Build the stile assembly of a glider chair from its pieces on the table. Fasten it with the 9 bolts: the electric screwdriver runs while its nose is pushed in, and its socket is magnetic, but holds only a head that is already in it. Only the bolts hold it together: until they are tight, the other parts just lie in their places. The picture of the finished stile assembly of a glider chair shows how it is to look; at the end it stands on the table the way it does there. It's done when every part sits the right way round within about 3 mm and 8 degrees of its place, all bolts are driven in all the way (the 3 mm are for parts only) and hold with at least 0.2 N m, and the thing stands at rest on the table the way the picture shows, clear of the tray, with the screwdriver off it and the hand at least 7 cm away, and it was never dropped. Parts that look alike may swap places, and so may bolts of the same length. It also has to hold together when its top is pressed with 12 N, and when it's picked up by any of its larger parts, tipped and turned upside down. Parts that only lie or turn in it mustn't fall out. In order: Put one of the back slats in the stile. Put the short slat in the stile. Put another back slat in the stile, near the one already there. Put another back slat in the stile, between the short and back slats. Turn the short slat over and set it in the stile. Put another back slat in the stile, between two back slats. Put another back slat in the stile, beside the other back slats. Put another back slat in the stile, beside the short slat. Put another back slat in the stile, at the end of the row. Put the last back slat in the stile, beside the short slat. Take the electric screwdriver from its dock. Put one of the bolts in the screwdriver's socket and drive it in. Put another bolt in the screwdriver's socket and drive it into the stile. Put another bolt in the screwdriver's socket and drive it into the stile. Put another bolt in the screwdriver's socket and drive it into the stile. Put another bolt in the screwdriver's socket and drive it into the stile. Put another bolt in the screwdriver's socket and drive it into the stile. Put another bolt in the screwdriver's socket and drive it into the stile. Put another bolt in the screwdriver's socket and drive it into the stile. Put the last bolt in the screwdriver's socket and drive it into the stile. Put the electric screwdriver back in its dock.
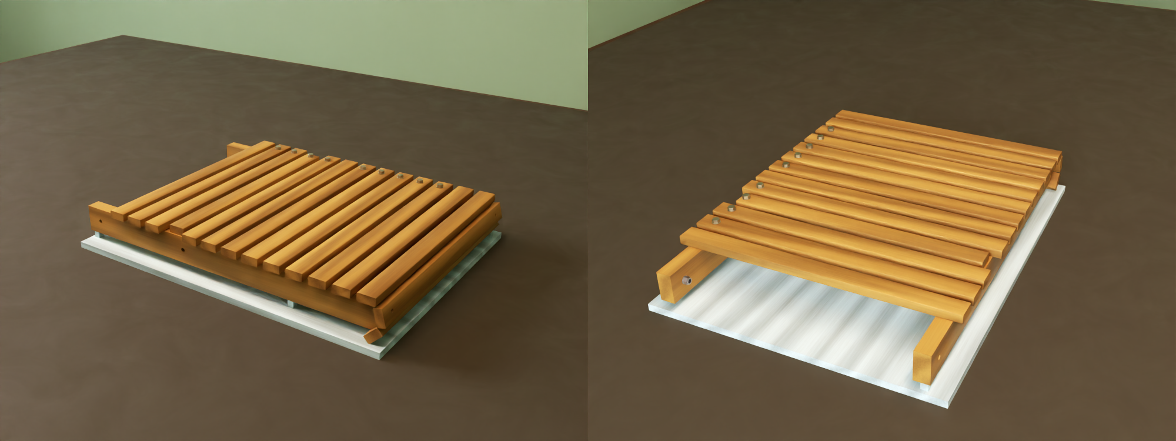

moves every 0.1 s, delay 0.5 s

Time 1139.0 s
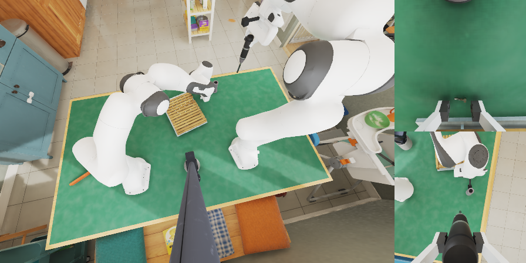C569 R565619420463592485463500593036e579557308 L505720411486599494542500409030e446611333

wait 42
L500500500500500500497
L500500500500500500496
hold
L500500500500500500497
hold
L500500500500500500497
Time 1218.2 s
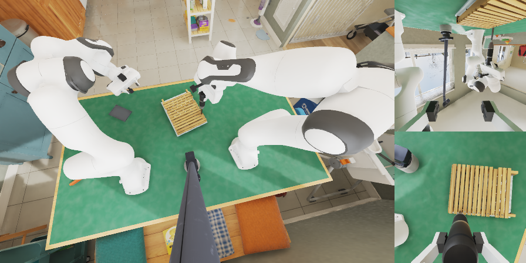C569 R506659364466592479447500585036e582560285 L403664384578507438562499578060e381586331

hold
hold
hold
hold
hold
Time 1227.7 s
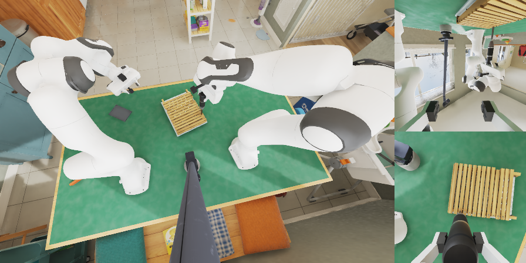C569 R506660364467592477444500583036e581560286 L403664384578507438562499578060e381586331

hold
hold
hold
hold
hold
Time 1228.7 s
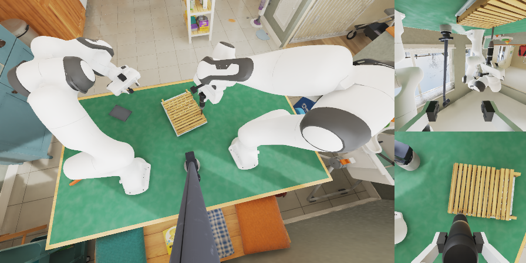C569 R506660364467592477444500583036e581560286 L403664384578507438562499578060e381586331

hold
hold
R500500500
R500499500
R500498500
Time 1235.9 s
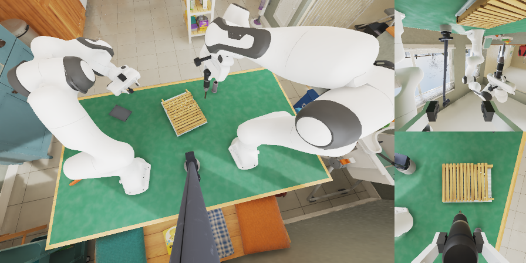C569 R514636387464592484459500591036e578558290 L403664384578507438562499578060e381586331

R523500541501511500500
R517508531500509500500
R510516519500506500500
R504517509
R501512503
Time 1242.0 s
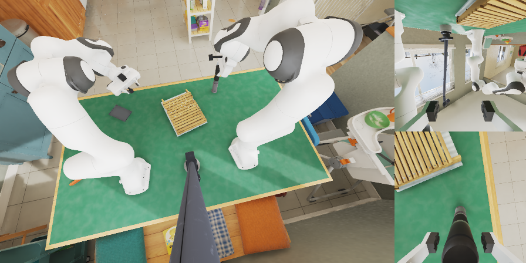C569 R533671426461592497493500600062e571560329 L403664384578507438562499578060e381586331

R507484500
R509480501
R510477501
R510475501
R509477501
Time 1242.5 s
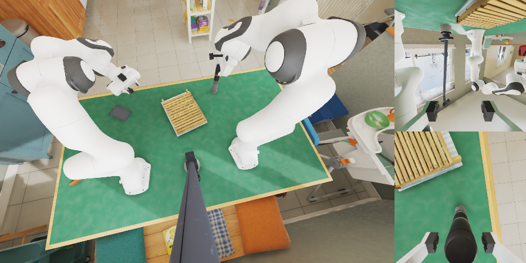C569 R535667425461592497493500600062e572559327 L403664384578507438562499578060e381586331

R507482501
R505488501
R502494500
R501498500
hold
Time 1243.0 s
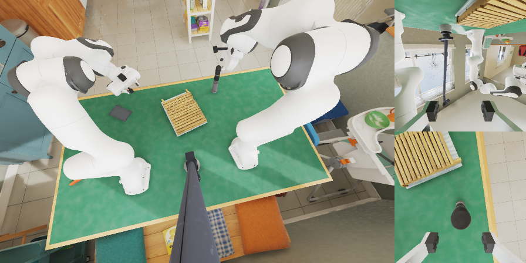C569 R540656426461592497493500600062e574557320 L403664384578507438562499578060e381586331

hold
hold
hold
hold
hold
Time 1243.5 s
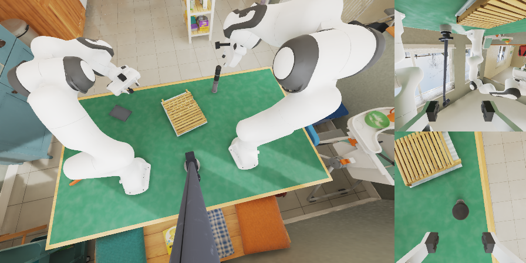C569 R541652426461592497493500600062e574557318 L403664384578507438562499578060e381586331

hold
hold
hold
hold
hold
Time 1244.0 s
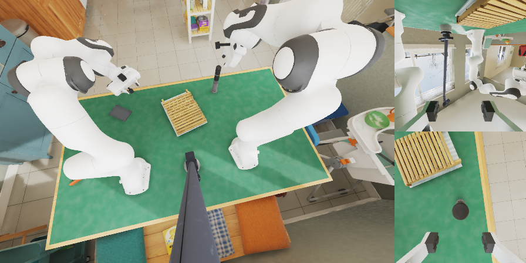C569 R541652426461592497493500600062e574557318 L403664384578507438562499578060e381586331

hold
hold
hold
hold
hold
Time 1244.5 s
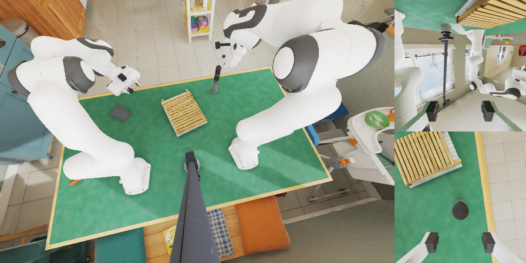C569 R541652426461592497493500600062e574557318 L403664384578507438562499578060e381586331

done
